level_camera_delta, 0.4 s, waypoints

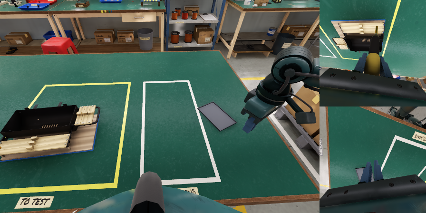R 269 373 284, -1 100 -1, -84 -1 -55, 9. L -519 275 264, 6 90 44, -99 0 12, 35. Base. Camera 520, 0 71 71, 100 0 0

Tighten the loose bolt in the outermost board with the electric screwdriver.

R500500500500500500501 L632499521500500500465 B500500500
